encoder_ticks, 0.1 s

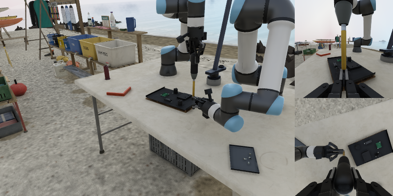R joints 47 33 52 84 90 62, 450 201 316, 0 0 -100, -26 -97 0, 36. L joints -21 31 115 57 36 0, 456 222 98, -25 -97 -1, -97 25 0, 3. Camera 1263 898 590, -54 -73 -41, -79 61 -6
2586,2424,2635,3009,3073,2756,36,1806,2406,3357,2696,2457,2053,3

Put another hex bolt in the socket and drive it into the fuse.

2587,2425,2635,3008,3073,2757,21,1805,2406,3357,2690,2456,2049,4
